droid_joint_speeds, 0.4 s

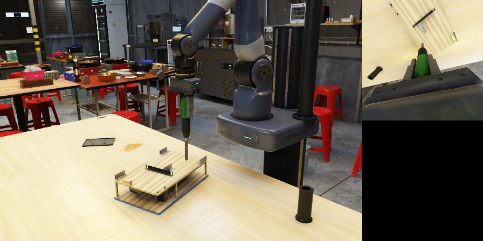R joints 8 15 117 0 48 -10, 349 -39 1030, 0 0 -100, 3 -100 0, 30. Torso joints 588. Base. Camera 1016 822 1332, -57 -77 -29, -79 61 -3

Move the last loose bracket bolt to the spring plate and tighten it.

[-0.03, 0.09, -0.13, 0.01, 0.04, 1.16, 1.00, 0.000, 0.000, 0.000, 0.000]
